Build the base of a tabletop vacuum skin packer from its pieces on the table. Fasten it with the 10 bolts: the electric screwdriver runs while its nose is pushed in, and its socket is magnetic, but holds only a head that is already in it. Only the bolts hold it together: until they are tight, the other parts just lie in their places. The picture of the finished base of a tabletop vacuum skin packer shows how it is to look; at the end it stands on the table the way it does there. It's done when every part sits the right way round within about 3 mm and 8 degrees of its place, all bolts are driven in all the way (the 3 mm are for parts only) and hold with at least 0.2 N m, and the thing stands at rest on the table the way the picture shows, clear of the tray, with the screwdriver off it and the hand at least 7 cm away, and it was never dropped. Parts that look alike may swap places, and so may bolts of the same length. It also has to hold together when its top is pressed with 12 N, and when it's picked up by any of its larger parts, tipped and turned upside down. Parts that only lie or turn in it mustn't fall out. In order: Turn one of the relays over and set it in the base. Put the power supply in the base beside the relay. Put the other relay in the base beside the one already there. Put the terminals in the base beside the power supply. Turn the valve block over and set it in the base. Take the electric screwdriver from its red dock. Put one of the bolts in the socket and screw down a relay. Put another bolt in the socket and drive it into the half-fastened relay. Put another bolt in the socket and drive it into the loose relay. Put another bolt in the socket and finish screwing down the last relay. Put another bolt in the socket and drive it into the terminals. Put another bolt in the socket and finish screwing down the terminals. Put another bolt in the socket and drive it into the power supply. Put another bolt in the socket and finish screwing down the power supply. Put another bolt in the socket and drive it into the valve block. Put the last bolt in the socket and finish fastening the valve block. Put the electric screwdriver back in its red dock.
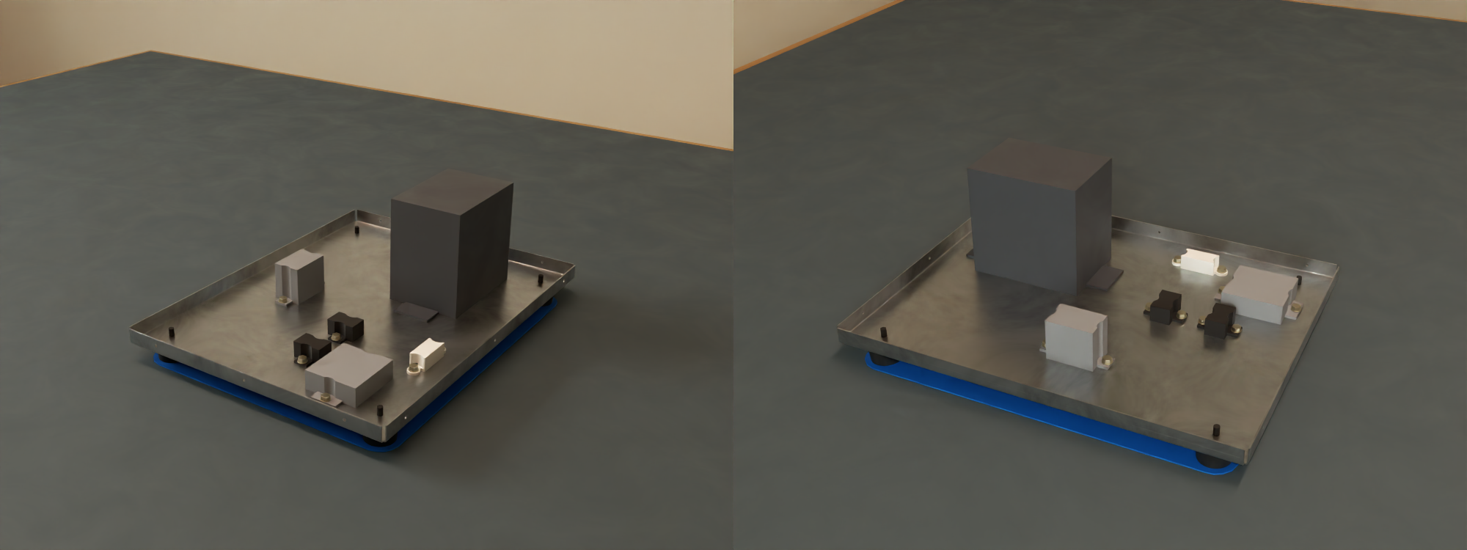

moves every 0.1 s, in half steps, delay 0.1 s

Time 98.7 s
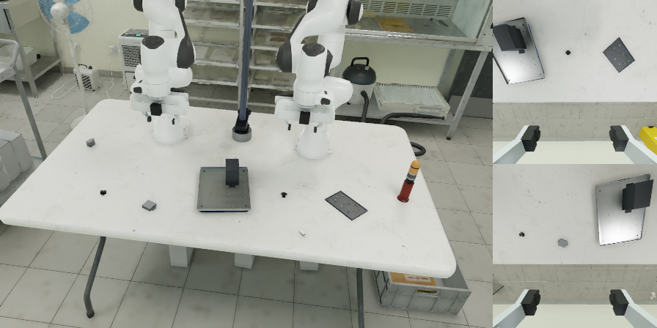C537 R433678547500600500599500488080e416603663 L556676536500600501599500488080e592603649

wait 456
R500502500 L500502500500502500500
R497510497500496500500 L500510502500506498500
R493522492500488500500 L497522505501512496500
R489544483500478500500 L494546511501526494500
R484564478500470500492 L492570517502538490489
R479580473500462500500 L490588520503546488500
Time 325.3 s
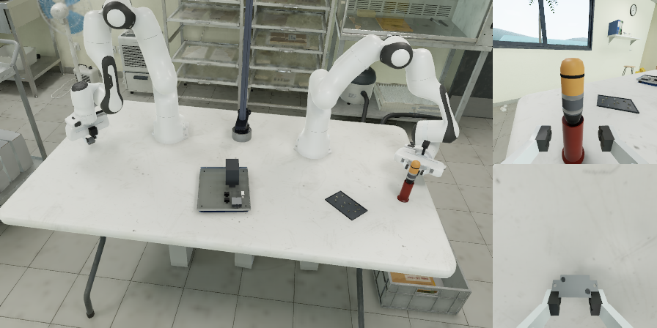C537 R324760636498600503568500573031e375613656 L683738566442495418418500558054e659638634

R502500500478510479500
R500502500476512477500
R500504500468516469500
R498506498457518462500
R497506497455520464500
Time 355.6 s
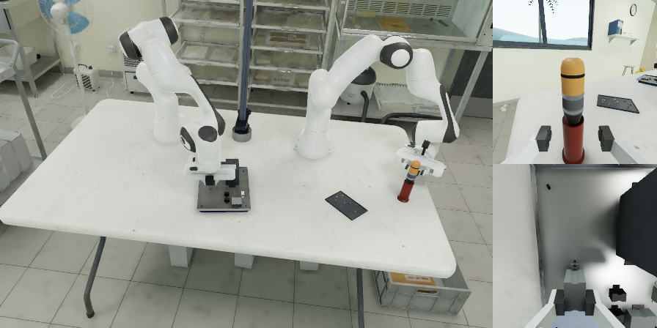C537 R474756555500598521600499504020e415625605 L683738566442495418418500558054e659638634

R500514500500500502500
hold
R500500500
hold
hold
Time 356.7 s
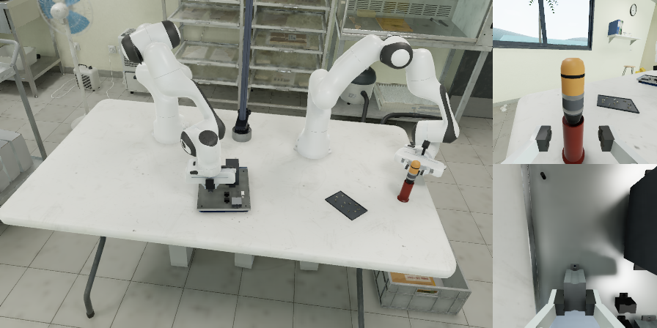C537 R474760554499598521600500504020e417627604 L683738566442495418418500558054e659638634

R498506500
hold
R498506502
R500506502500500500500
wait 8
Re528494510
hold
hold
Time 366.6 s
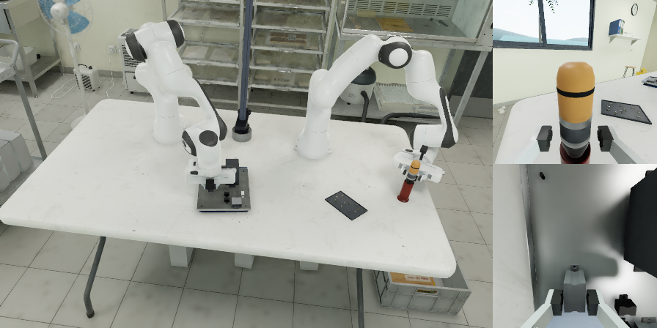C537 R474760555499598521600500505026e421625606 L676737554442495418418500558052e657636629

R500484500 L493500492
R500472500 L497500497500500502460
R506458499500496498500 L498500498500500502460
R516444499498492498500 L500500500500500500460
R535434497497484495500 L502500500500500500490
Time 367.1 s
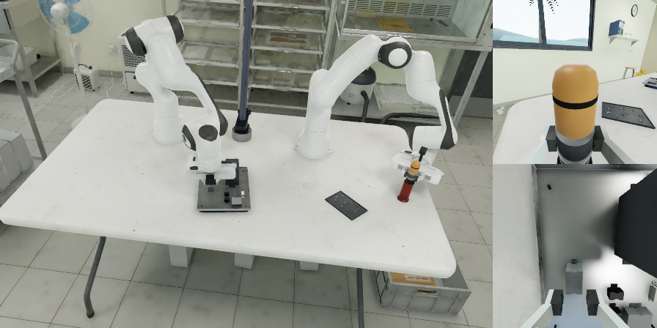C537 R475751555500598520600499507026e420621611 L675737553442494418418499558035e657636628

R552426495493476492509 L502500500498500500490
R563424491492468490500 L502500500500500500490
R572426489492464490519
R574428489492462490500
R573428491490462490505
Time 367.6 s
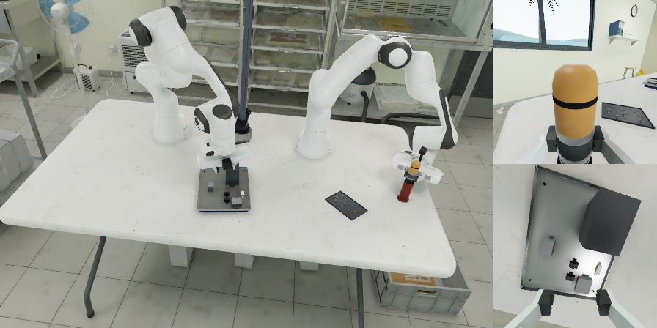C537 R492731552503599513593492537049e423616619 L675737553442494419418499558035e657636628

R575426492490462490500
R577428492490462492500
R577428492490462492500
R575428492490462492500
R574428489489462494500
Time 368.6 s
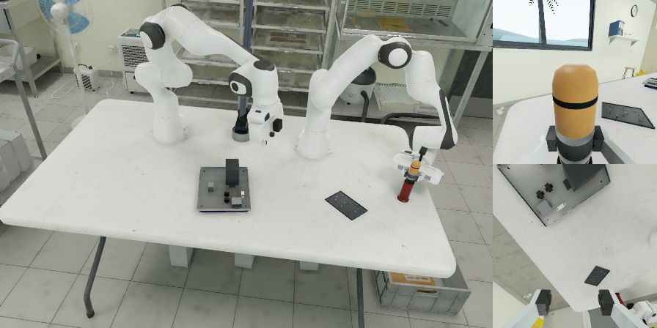C537 R532691548512599497543497590054e431617619 L675737553442494418418499558035e657636628

R541458492493478496500
R524476493495488497500
R513488499
hold
R500500500500500500500
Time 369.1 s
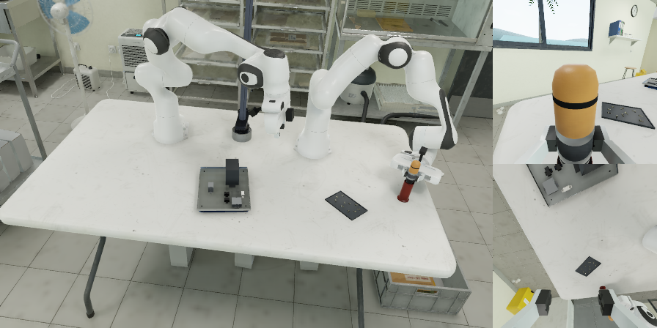C537 R538685547514599495532500595054e432619617 L675737553442494419418499558035e657636628

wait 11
R500500498 L502498500
R499500494 L502494500
L502484500
L502472500
R500498500 L500458500
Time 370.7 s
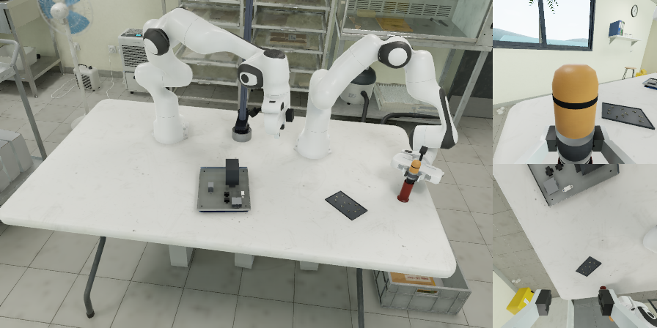C537 R538685546514599495532500595054e433620616 L676735553443494418418499558035e655634629

L500444498
L498430498498500498500
L496422499
L490420500500502500500
L480428498500506500500
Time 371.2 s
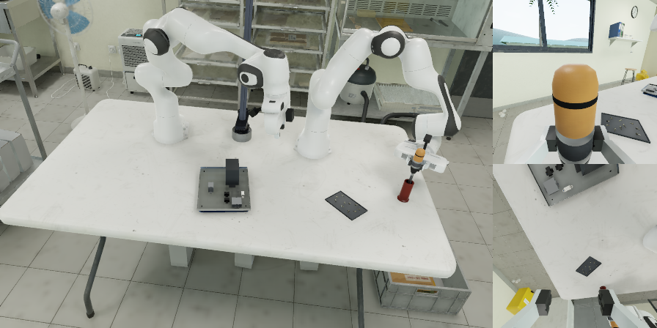C537 R538685546514599495533500595054e433620616 L675718553443495418418500557035e644622630

L458446495498512500500
L432466494498520500500
L411482493500524502500e472482496
L399490493500528502500
L395496496500530500500
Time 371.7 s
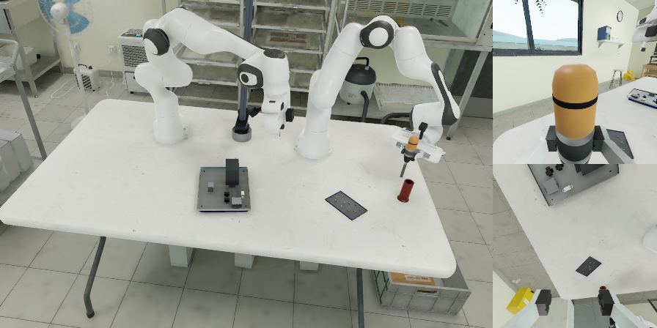C537 R538685546514599495533500595054e433620616 L658708552431494428428500569035e634616629

R500500500 L393498495500530498500
L395500494500528500500
L393500493500530500500
L395500494500530500500
L393498493500530500500
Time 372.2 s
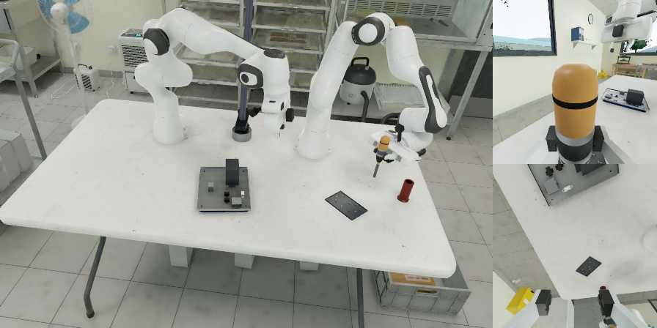C537 R538685546514599495533500595054e433620616 L629708550414494449449500586035e627612624

L393500495500528500500
L390500497500528500500
L392500497500528500500
L392500497500530500500e479496483
L392500497500530500500
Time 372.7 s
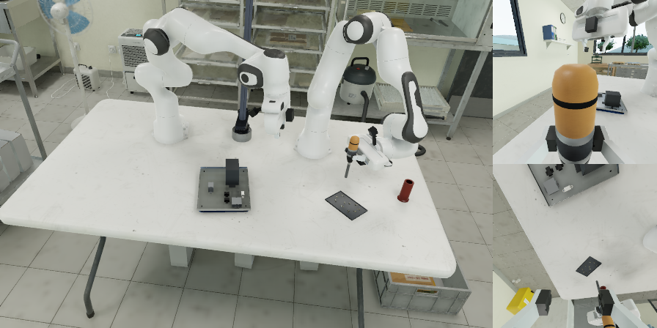C537 R538685546514599495533500595054e433620616 L600708549404494474474500597035e620611619

L391498495500528498500
L391500495500528498500
L394502498500528500500
L396502498500528500500
L396498496500528500500
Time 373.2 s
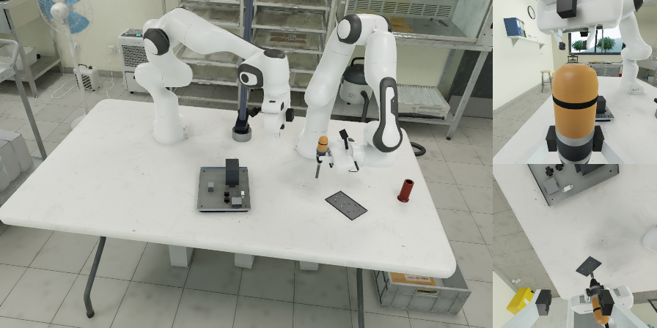C537 R538685546514599495533500595054e433620616 L571708548400494501501500600035e615612611

L395498494500526500500e496512469
L397498494500526500500
L405498494500524500500
L417500495500522498500
L442502496500516500500
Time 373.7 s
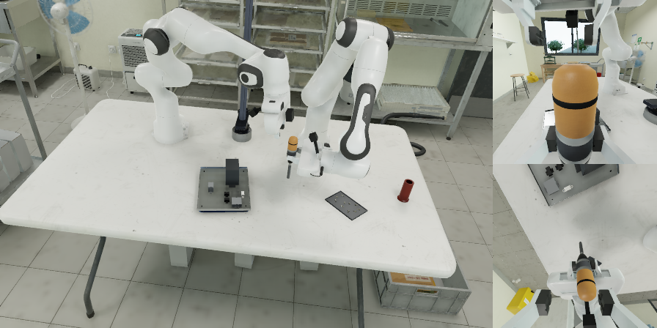C537 R538684546514599495533500595054e433620616 L544708547404494526527500596035e614616601

L466500497500508500500
L488500497500502500500
R500500500 L496500499
L500500498
hold
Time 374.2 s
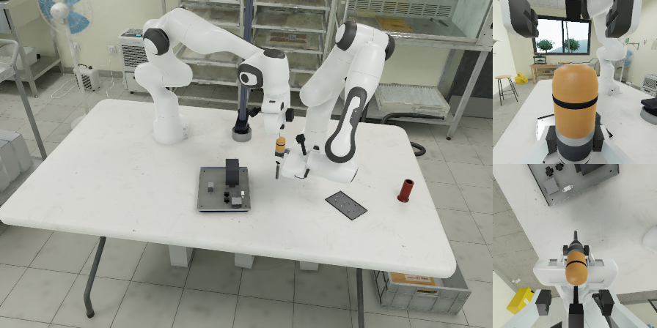C537 R538685546514599495533500595054e433620616 L537708547406494532532500595035e614617599

hold
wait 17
R502506500500500500503
R504518499
R506532499
R508546500500500500495
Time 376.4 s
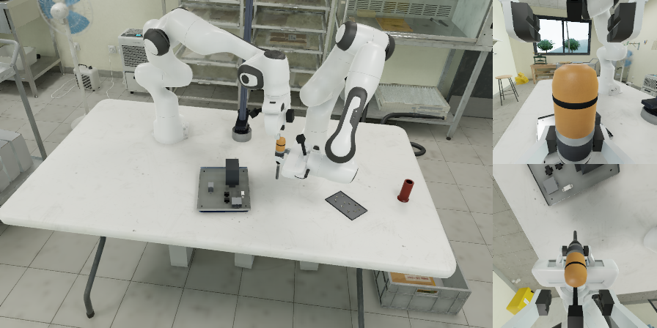C537 R539687546514599495533500595057e433621615 L537708547406494532532500595035e614617599

R510548500
R509544498
R505530497498500500505
R502524500
R502514500
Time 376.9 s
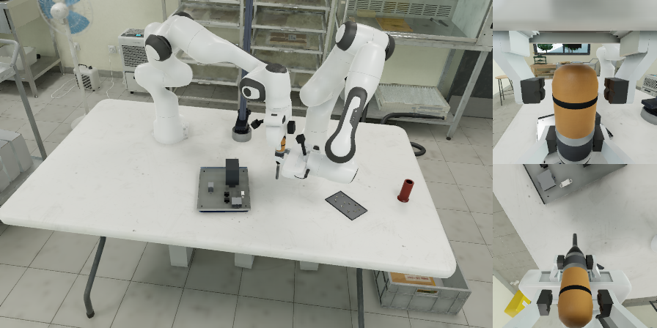C537 R541698545514599495533500595052e435624612 L537708547406494532532500595035e614617599

hold
R500502500500500498460
R500500500500500498460
R500500500500500500460
R500498500500500500465
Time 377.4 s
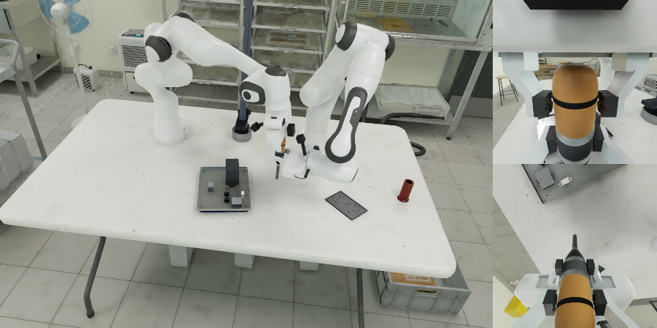C537 R541699545515599495532500595035e435624612 L537708547406494532532500595035e614617599

hold
hold
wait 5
Re516492520
hold
hold
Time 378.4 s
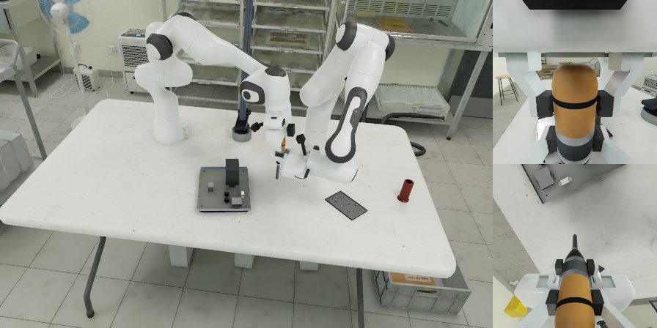C537 R541699545515599495532500595035e437623614 L537708547405494532532500595035e614617599

hold
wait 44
L500500500500500500521
hold
hold
hold
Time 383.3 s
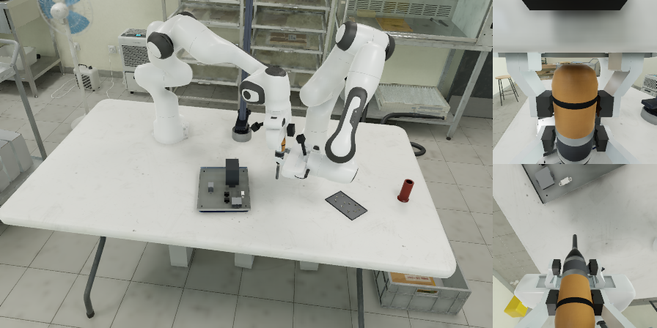C537 R541699545515599495533500595035e437623614 L537708547406494532532500595056e614617599

hold
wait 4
L507500497
L515502495
L531502488
L547500483
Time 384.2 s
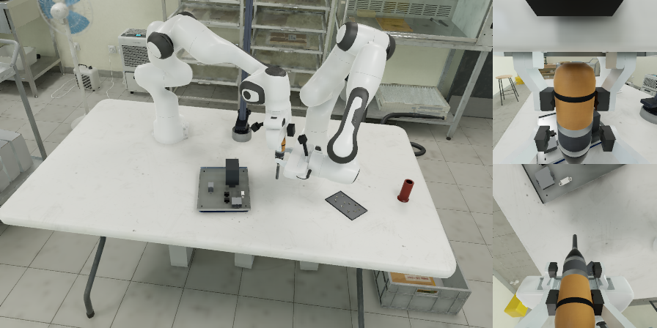C537 R541699545515599495532500595035e437623614 L540708545406494532532500595056e615618599

L562500478498500498500
L569504476497500495500
L569512476489502483500
L564522479482504472500
L558532480468506456500
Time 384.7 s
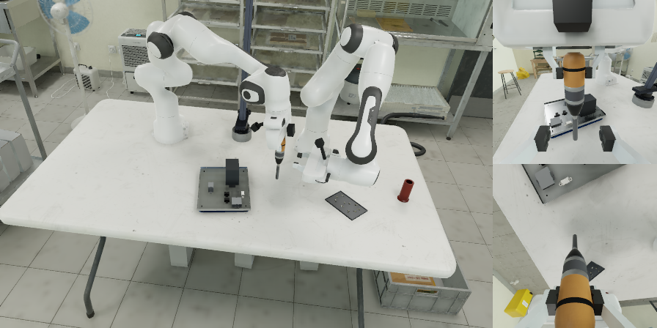C537 R541699545515599495533500595035e437623614 L558711539406508533534503594056e617617601

L555544481458510446484
L552546485451516442500
L554548487447522444467
L553546489446532447500
R500498500 L551542492445538449471
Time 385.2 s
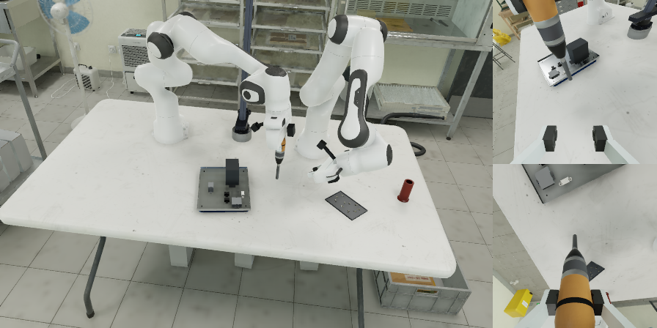C537 R541699545515599495532500595035e437623614 L573723535429563531555523580026e605610609

L552540495445542453500
L552538497446548456500
L555540500454554457500
L557542500458560456500
L561544503462564457500
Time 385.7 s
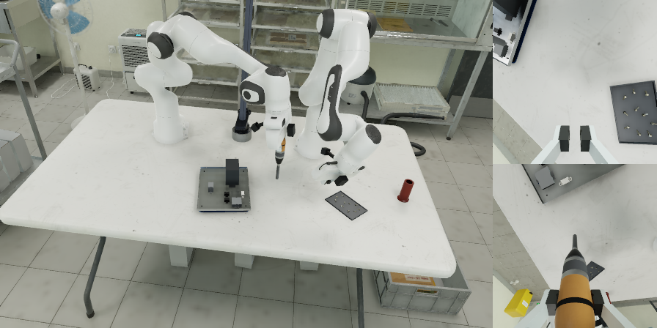C537 R541699545515599495532500595035e437623614 L589734534472594517592522533012e597607614

L560546507466568460500
L563548511470574469500
L562550515478576481500e541510482
L560548517488572491500
L552542517494562499500
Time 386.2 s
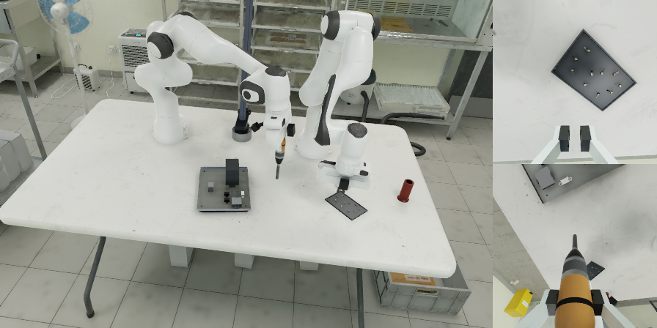C537 R541699545515599495533500595035e437623614 L605747537500600502593501465012e605609611

L534528511498542500500
L519514508500522500500
L506504501500508500500
L502502500
hold
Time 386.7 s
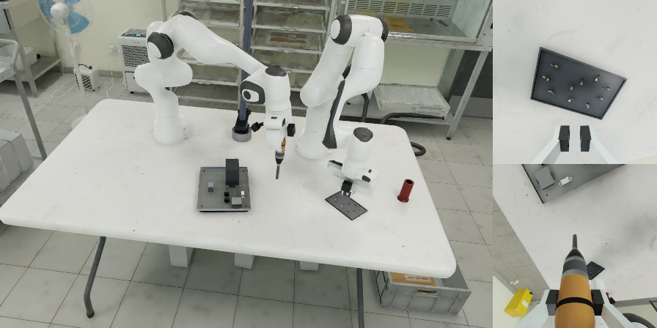C537 R541699545515599495532500595035e437623614 L611751539500600501584501445012e610611609

hold
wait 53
L500502500500494500500
L500502500500484500500
L500506500500462500500
L500512500500438500503
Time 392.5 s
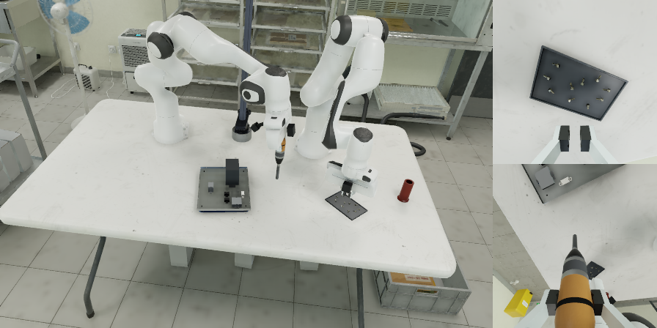C537 R541699545515599495532500595035e437623614 L611751539500600501588501453012e609611608

L500516500500420500500
L500516500500412500500
L502518498500410500495
L502518498500410500500
L502516498500410500500
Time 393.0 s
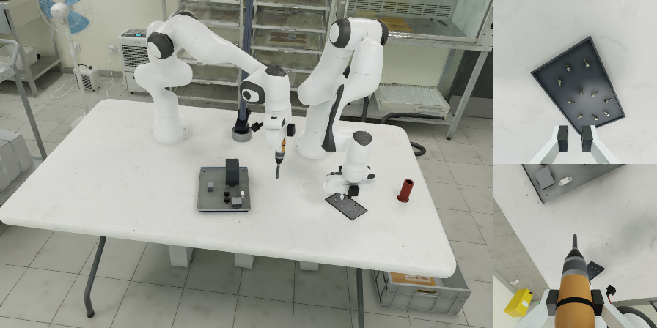C537 R541699545515599495532500595035e437623614 L611756539499600501595501530011e608613603

L500516500500410500500
L500518500500414498500
L502516500500418498500
L502512500500434500500
L500508500500458500500
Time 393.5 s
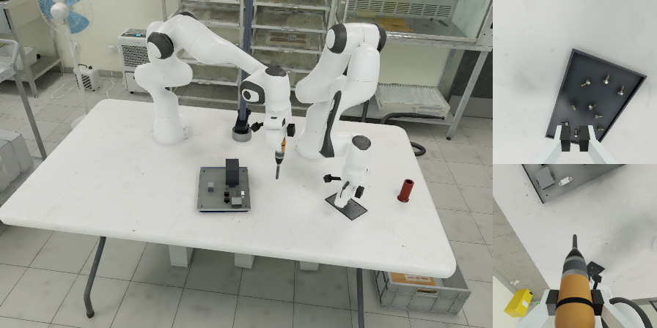C537 R541699545515599495532500595035e437623614 L611760538500600500543500590009e604615598

L500504502500480500500
hold
L500500500
hold
hold
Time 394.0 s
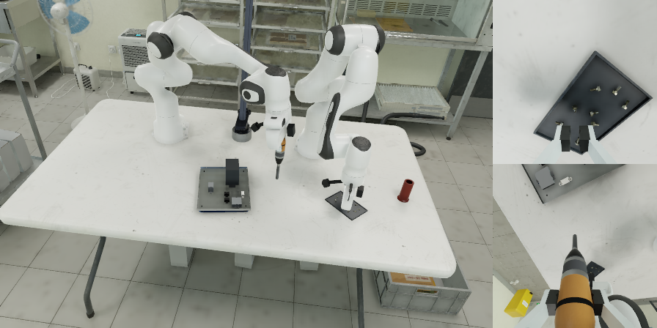C537 R541699545515599495533500595035e437623614 L611761539500600500530500595009e604616598

hold
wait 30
L502504500500498500500
L502514500500494500500
L502522500500494500500
L502522500500496500500
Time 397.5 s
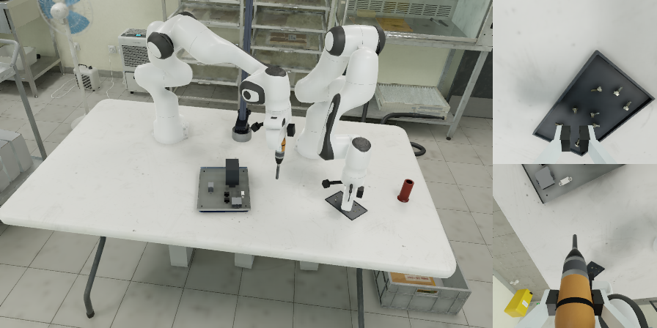C537 R541699545515599495533500595035e437623614 L611763539500600500528500596009e604617595

L500518502
L500512500
L500506500
hold
L500500500
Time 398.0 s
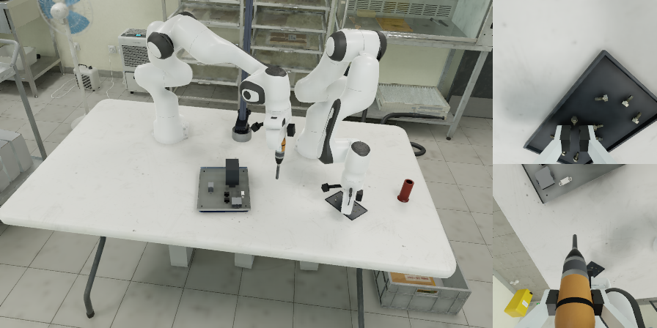C537 R541699545515599495532500595035e437623614 L612767539500600500527500596009e605619593

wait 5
L500502500
hold
L500504500
hold
L500502500
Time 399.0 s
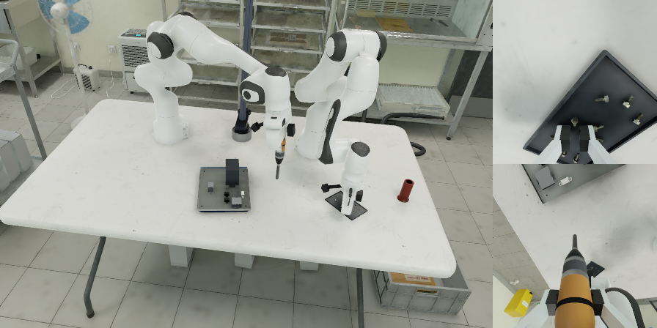C537 R541699545515599495532500595035e437623614 L612767539500600500527500596009e605620592

L500502500
hold
L500502500
L500504498
R500500500 L500500500
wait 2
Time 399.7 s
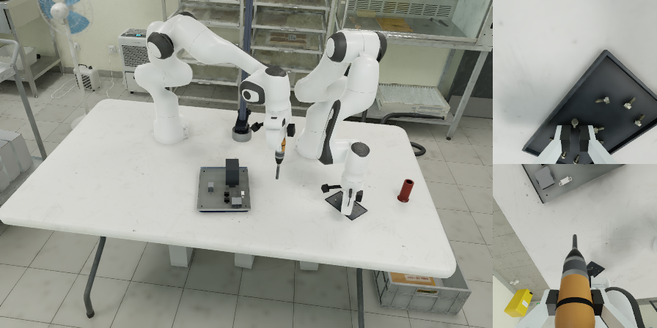C537 R541700545515599495533500595035e437623614 L612767539500600500527500596009e605620592

hold
hold
hold
hold
hold
hold
hold
hold
hold
hold
hold
hold
hold
hold
hold
hold
hold
L500498500
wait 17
L500500500500500500491
hold
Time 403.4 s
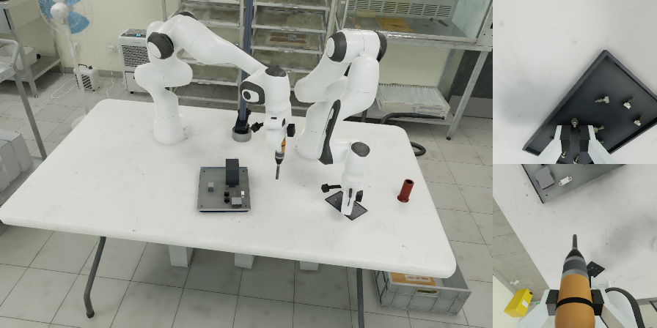C537 R541700545515599495532500595035e437623614 L612767539500600500527500596009e605620592

hold
hold
hold
hold
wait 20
R500498500500498500500
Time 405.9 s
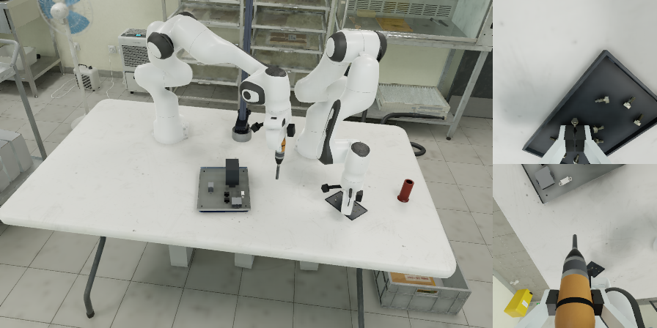C537 R541700545515599495532500595035e437623614 L612767539500600500527500596002e605620592

R496498501500490500500 L500496500
R492500500500478500500 L500490500
R487500501500458502500 L491478496505498503500
R485502503502444502500 L477470491514496511500
R485500501502452500500 L452468484526492522500
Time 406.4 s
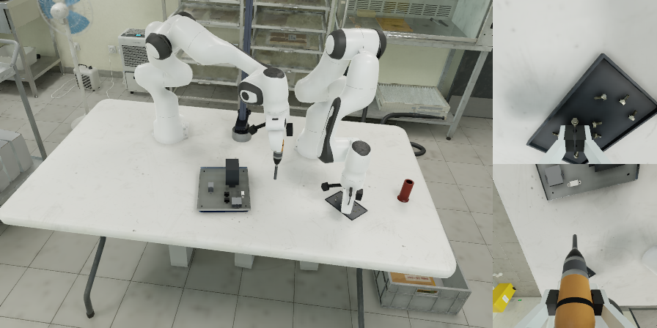C537 R539700546515599499503500600035e435623612 L609763538496600505526496597002e605617596

R490500500502468500500 L427472480538488533500
R492498500500476500500 L405476476545488540500
R492498500500476500500 L395480475544486544500
R492498500500476500500 L387480482536484542500
R492498500500476500500 L388480488527482538500
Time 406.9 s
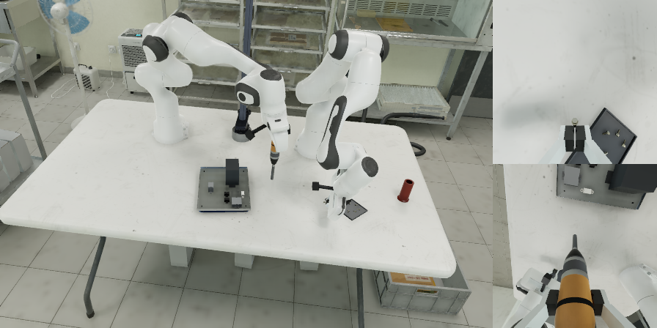C537 R536700546514599504476500597035e432624611 L585757533463585536519469593002e607621590

R492498500500476500500 L388480499514482538500
R492500500502476498500 L388482507506478540500
R494500501502476498500 L386480518495474542500
R492500500500476498500 L388480527486470544500
R494498501500480500500 L394482537479466549500
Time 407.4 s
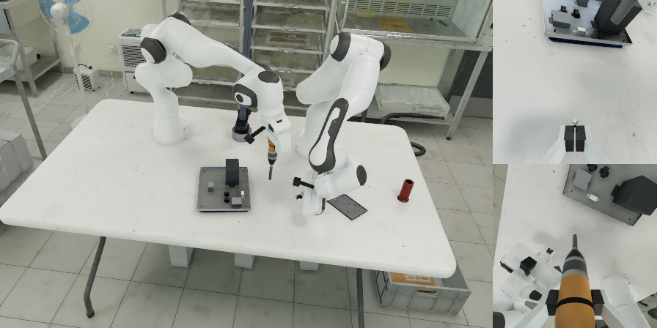C537 R534700546514599508454500589035e430624609 L555752535428565526511474596002e609622590

R494500499500484500500 L401484542474464556500
R496500499500488500500 L413484543471464557500
R496500501500488500500 L427482537472466553500
R498498502500490498500 L451486526479474541500
R496498499500490498500 L472492516489486524500e542536486
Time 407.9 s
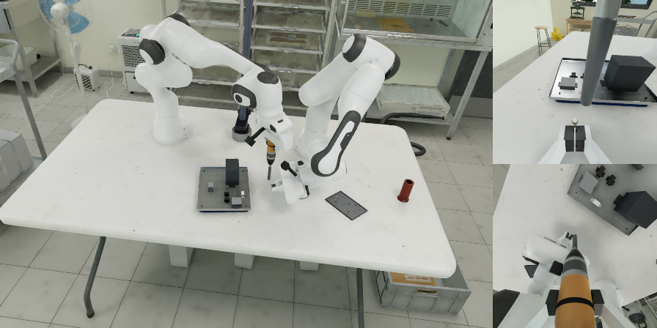C537 R533701546513599509443500582035e429625608 L533747545404527488487498599002e622629588

L488498508496494511500
hold
L500500502
hold
hold
hold
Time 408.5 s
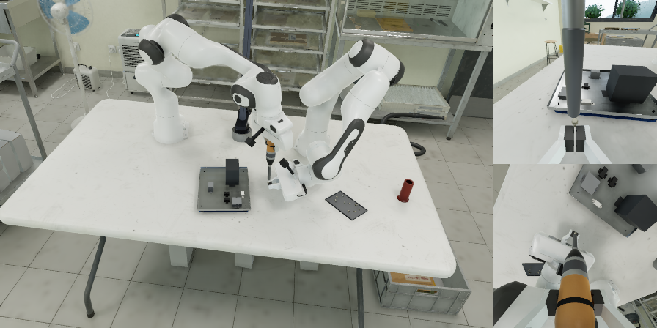C537 R532701546514599510441500581035e429625608 L532747546404522485485500599002e625632587

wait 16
Re512492513
Re523486525
R502496502500500500500e528484531
Re527486528
Re527488528
Re525490528
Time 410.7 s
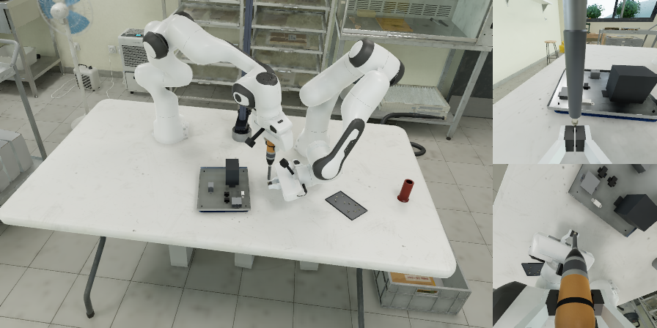C537 R532701546514599510441500581035e435621615 L532747546404522485485500599002e625632587

Re523492525
hold
hold
hold
hold
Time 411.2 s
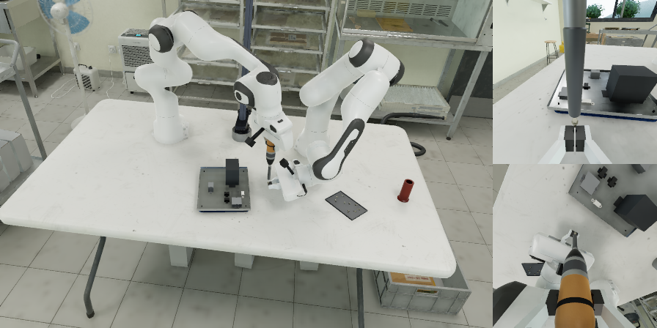C537 R532701546513599510441500581035e438620618 L532747546404522485485500599002e625632587

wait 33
R498502500
R498506500
R500508500
R500508500
R500508500 L500498500
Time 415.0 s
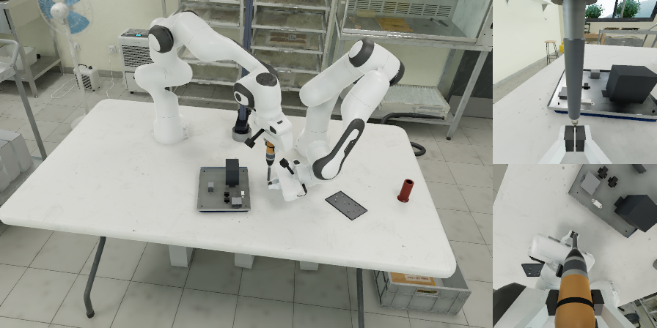C537 R532702546514599510441500581035e438621618 L532747546404522485485500599002e625632587

R500506500
R500504500
hold
R500500500
R500500500
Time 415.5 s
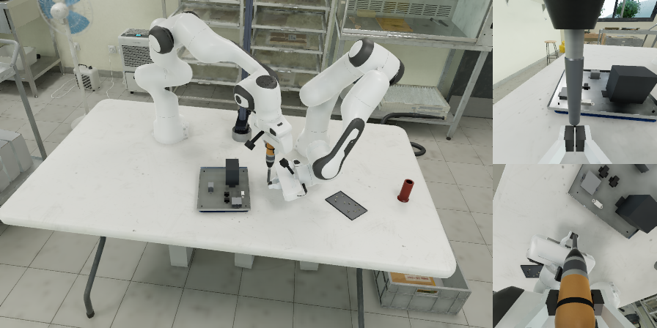C537 R532704546513599510441500581035e438621617 L532747546404522485485500599002e625632587

R500502500
R500502500500498500500
R498502500500486500500
R498504500500470500500
R498504500500464500500
R500506502500462500500
